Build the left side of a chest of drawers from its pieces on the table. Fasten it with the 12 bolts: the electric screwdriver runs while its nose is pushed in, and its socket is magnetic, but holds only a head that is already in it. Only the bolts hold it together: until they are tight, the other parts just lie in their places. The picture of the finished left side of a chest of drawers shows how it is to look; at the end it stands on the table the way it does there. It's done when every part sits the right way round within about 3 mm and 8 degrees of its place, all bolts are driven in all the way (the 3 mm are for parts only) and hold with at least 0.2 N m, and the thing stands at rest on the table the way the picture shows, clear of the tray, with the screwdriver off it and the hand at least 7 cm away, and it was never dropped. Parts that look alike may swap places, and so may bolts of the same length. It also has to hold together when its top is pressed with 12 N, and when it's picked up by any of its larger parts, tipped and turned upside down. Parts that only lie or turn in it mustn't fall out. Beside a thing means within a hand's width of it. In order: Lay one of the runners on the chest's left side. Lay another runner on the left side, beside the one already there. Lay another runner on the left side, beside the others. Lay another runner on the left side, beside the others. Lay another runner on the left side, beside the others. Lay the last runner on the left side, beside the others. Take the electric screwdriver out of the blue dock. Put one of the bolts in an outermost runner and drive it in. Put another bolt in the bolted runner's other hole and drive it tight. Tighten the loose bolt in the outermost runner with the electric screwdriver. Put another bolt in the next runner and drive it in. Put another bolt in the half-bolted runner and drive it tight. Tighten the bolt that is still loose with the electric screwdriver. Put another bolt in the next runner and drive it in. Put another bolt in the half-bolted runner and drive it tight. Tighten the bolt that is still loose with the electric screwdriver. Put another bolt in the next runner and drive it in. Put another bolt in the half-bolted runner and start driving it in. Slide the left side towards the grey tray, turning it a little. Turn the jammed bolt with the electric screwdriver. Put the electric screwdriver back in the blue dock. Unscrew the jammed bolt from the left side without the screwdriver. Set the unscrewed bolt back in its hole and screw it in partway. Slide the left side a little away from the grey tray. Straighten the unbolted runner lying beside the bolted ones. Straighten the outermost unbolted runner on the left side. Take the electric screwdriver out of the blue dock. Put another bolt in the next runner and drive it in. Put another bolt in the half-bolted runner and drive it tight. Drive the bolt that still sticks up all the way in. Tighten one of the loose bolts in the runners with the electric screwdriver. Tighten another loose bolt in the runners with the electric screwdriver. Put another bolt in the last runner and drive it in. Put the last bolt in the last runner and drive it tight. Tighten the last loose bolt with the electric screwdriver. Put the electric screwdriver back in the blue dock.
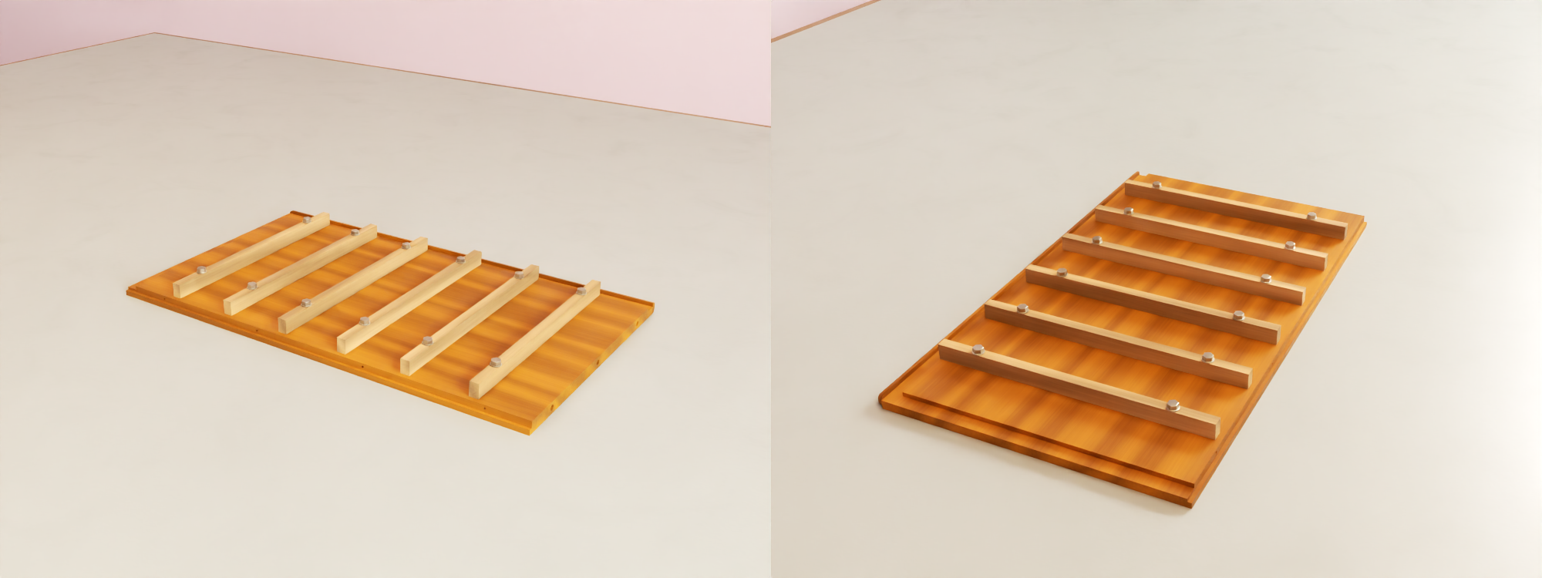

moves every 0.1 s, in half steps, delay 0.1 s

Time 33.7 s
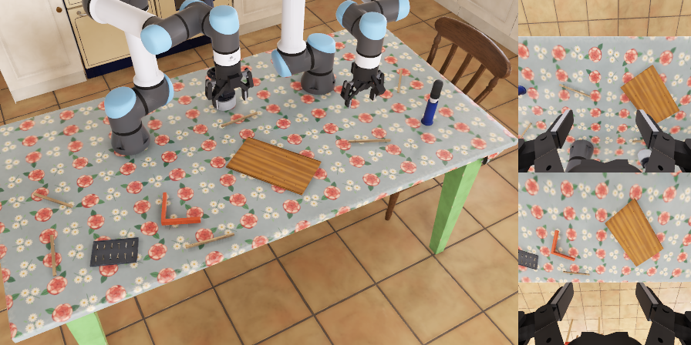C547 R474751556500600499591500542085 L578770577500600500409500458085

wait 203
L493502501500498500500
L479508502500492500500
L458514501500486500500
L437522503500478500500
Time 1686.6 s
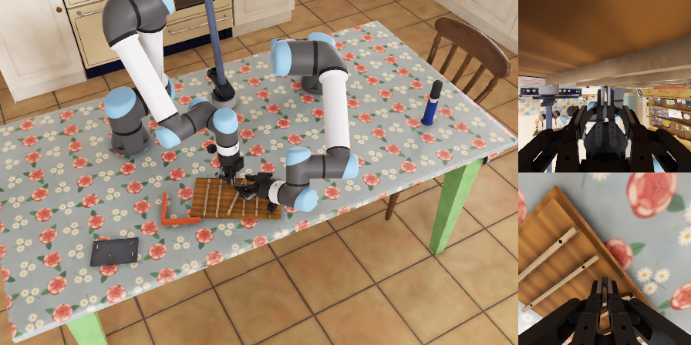C547 R469840556501600500565500576004 L480832548429537560435500424051

hold
hold
hold
hold
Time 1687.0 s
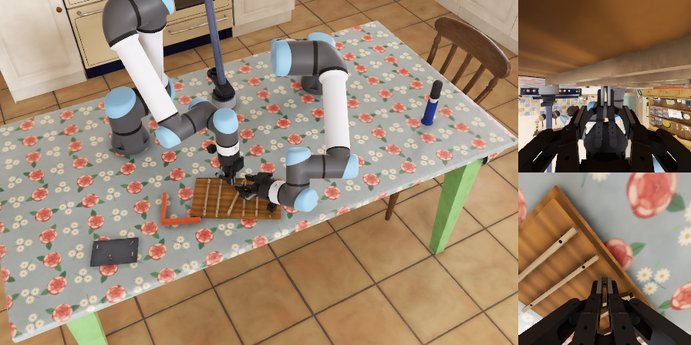C547 R469840556501600500565500576004 L480832548429537560435500424051

hold
hold
hold
hold
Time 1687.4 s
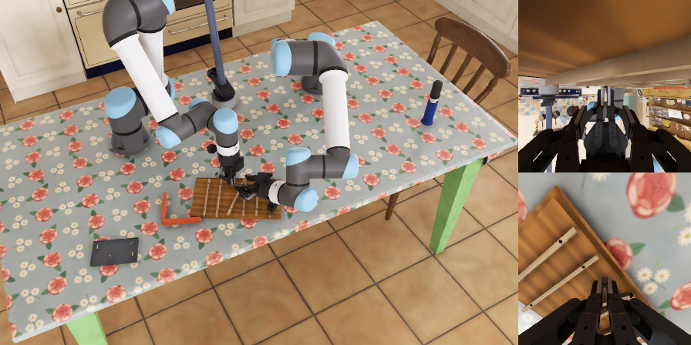C547 R469840556501600500565500576004 L480832548429537560435500424051

hold
hold
hold
hold
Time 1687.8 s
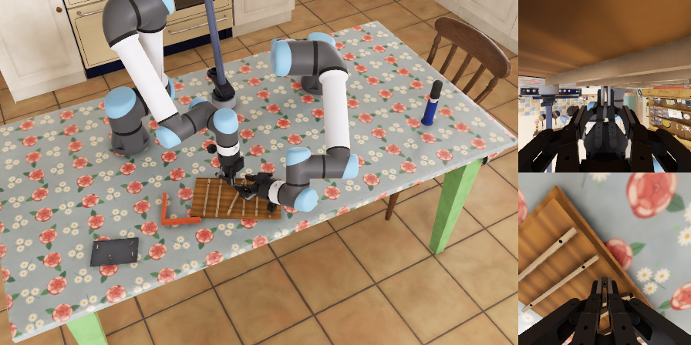C547 R469840556501600500565500576004 L480832548429537560435500424051

hold
hold
hold
hold
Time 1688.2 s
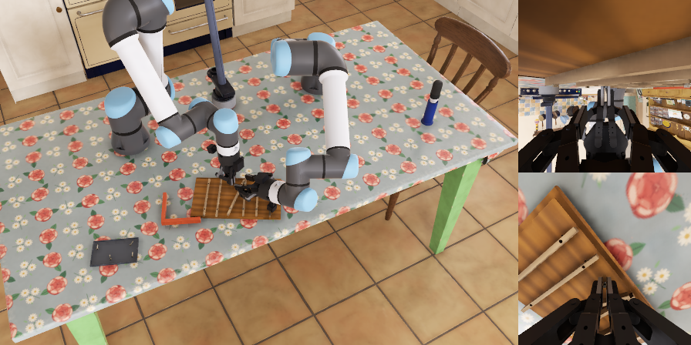C547 R469840556501600500565500576004 L480832548429537560435500424051

hold
hold
hold
hold
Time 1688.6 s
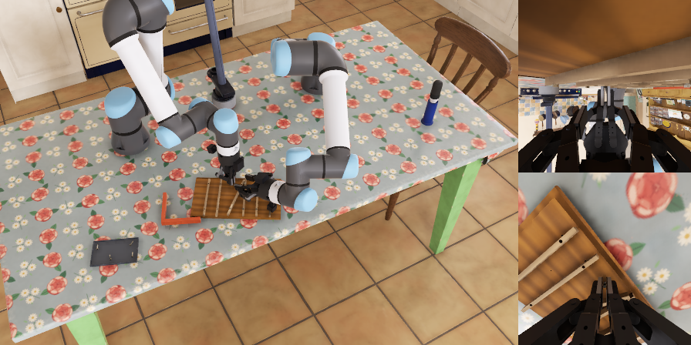C547 R469840556501600500565500576004 L480832548429537560435500424051

hold
hold
hold
hold
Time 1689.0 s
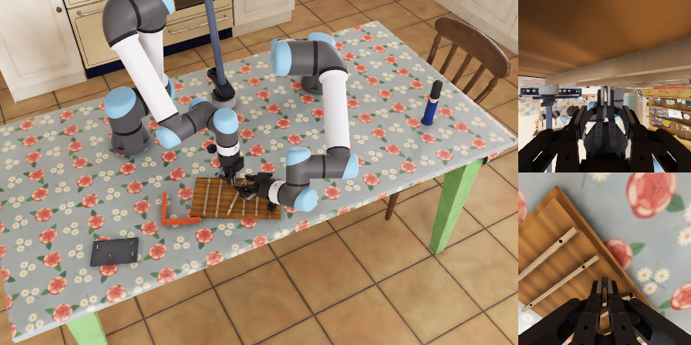C547 R469840556501600500565500576004 L480832548429537560435500424051

hold
hold
hold
hold
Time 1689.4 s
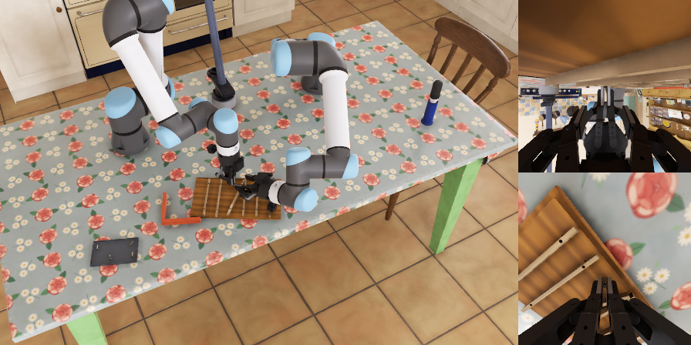C547 R469840556501600500565500576004 L480832548429537560435500424051

hold
hold
hold
hold
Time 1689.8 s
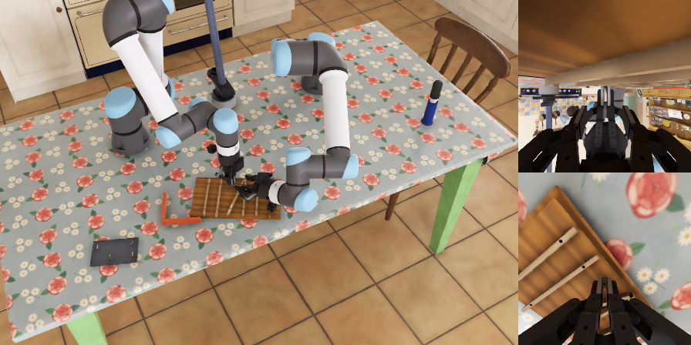C547 R469840556501600500565500576004 L480832548429537560435500424051

hold
hold
hold
hold
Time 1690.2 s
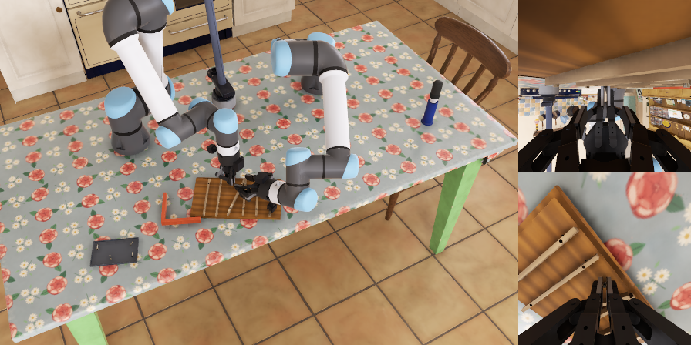C547 R469840556501600500565500576004 L480832548429537560435500424051

hold
hold
hold
hold
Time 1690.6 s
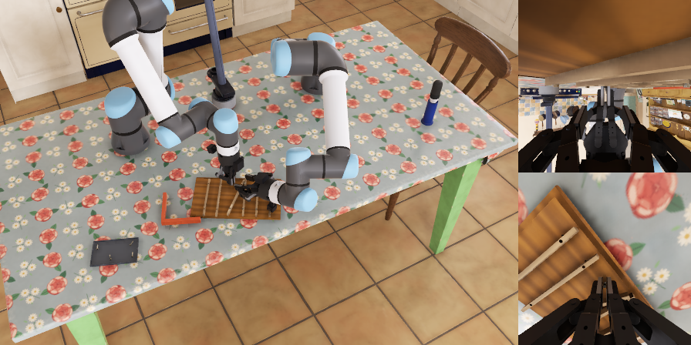C547 R469840556501600500565500576004 L480832548429537560435500424051

hold
hold
hold
R500506500
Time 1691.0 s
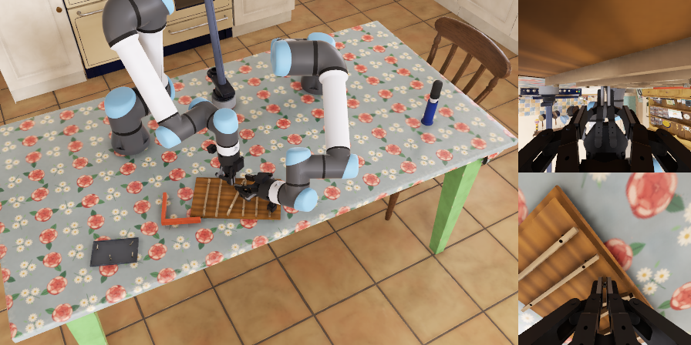C547 R469840556501600500565500576004 L480832548429537560435500424051

R500508500
hold
R500510500
hold
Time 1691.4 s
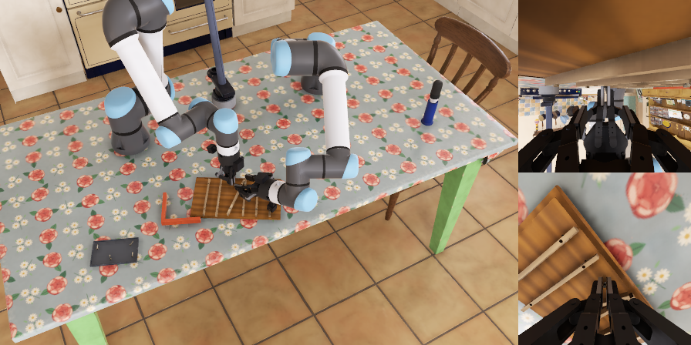C547 R469840556501600500565500576004 L480832548429537560435500424051

hold
hold
hold
hold
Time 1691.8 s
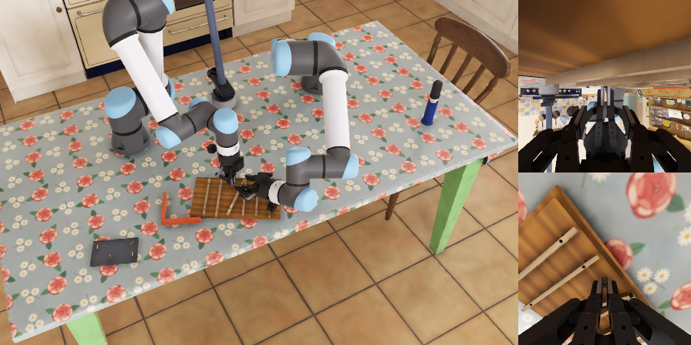C547 R469840556501600500565500576004 L480832548429537560435500424051

hold
hold
hold
hold
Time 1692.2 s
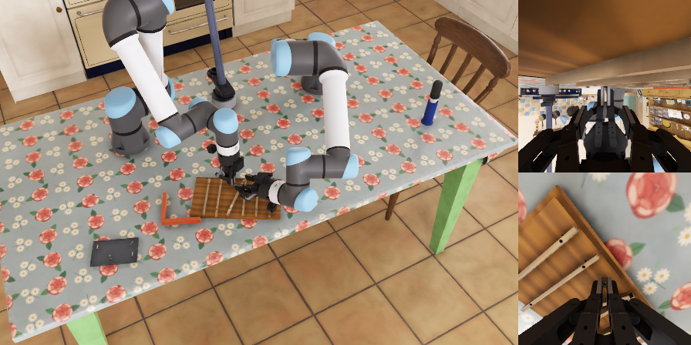C547 R469840556501600500565500576004 L480832548429537560435500424051

hold
hold
hold
hold
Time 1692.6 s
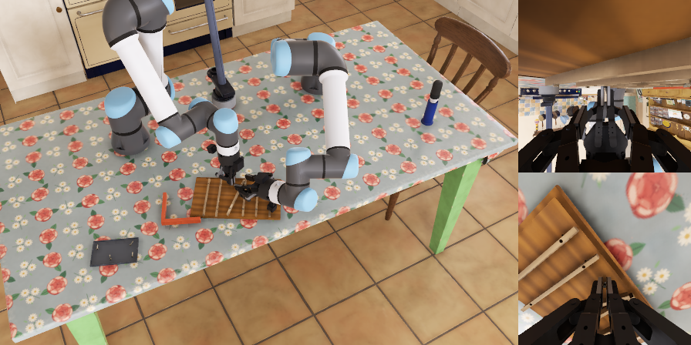C547 R469840556501600500565500576004 L480832548429537560435500424051

hold
hold
hold
hold
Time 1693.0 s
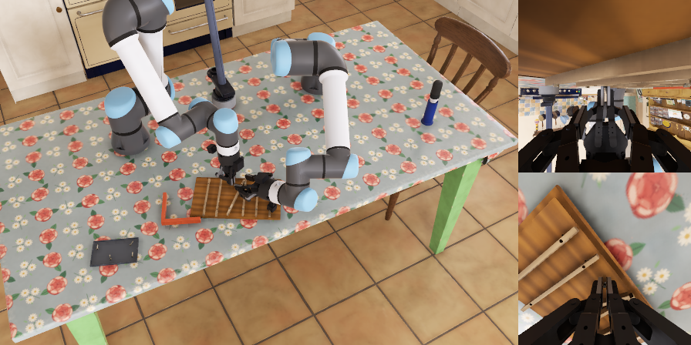C547 R469840556501600500565500576004 L480832548429537560435500424051

hold
hold
hold
hold
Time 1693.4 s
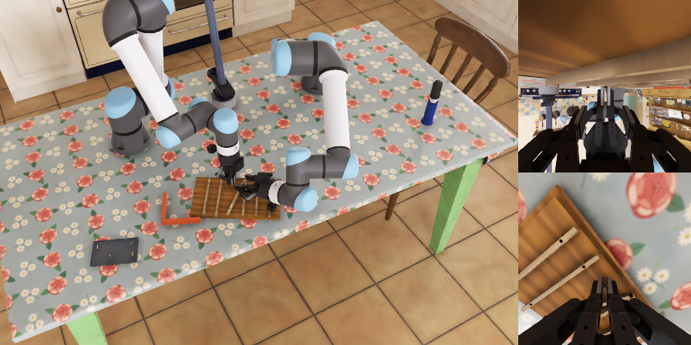C547 R469840556501600500565500576004 L480832548429537560435500424051

hold
hold
hold
L498502499500500500496
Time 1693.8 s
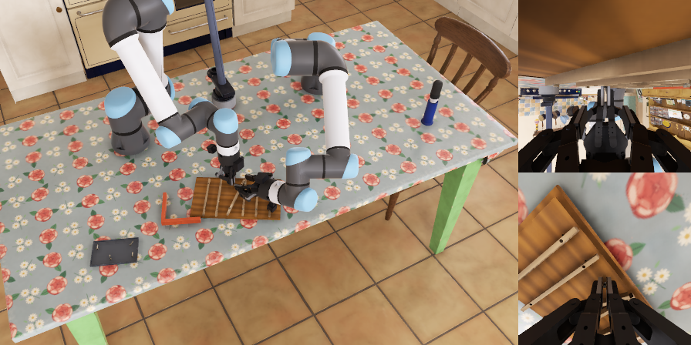C547 R469840556501600500565500576004 L480832548429537560435500424051

L494508504
L490516509
L486518511
L486518511
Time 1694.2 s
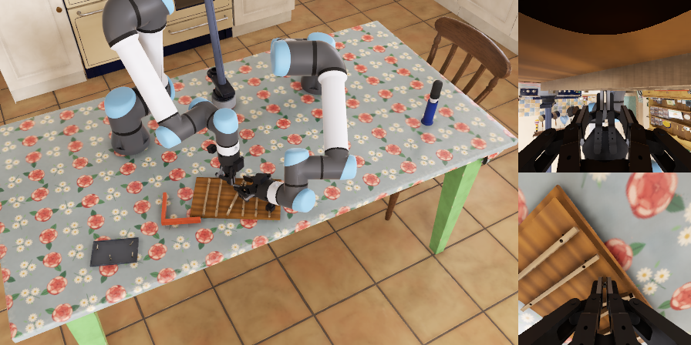C547 R469840556501600500565500576004 L478834549429537560435500424047

L487518510
L487516510
L487510510
L490504509
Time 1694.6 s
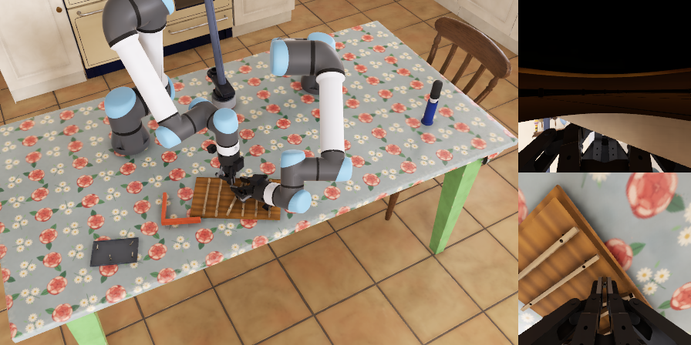C547 R469840556501600500565500576004 L475838551429537560435500424047

L492502508
L490502509
L490502509
L490500507
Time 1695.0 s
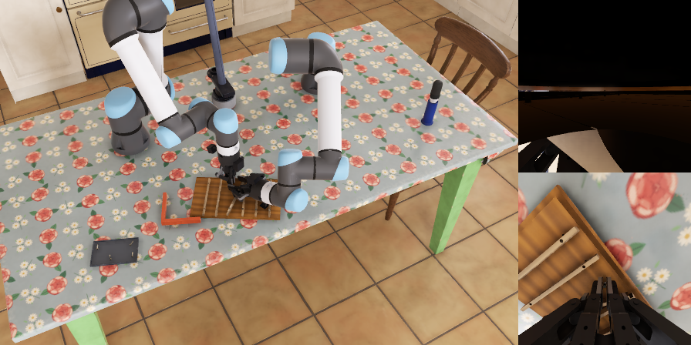C547 R469840556501600500565500576004 L473838553429537560435500424047

L490500507
L490502507
L496502505
L499500502
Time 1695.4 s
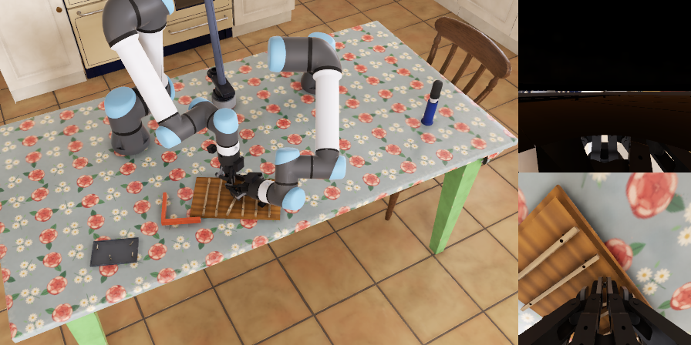C547 R469840556501600500565500576004 L471839555429537560435500424047

hold
hold
hold
hold
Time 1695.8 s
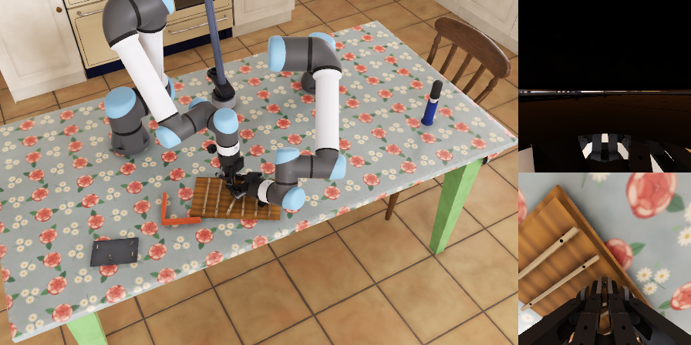C547 R469840556501600500565500576004 L471839555429537560435500424047

hold
L500500500500500500490
hold
hold
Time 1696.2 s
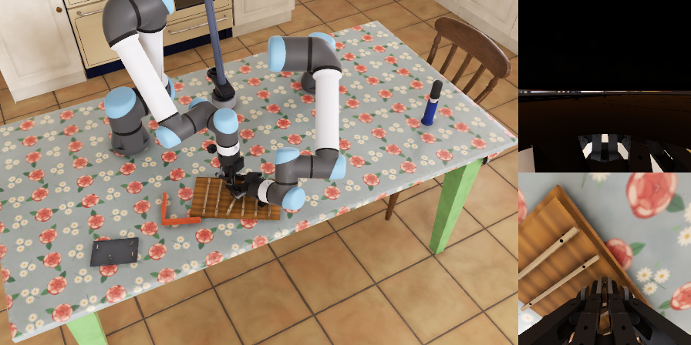C547 R469840556501600500565500576004 L471839555429537560435500424037

hold
hold
hold
hold
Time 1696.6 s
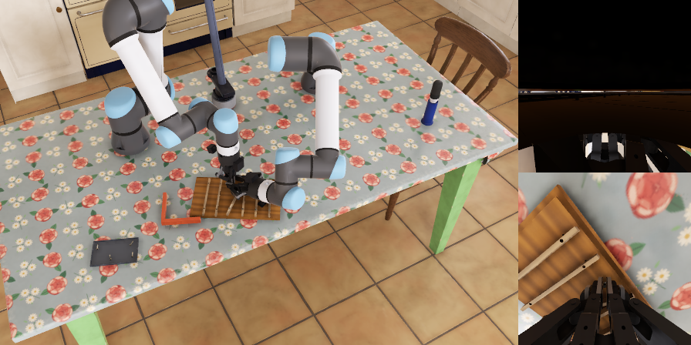C547 R469840556501600500565500576004 L471839555429537560435500424037

hold
hold
hold
hold
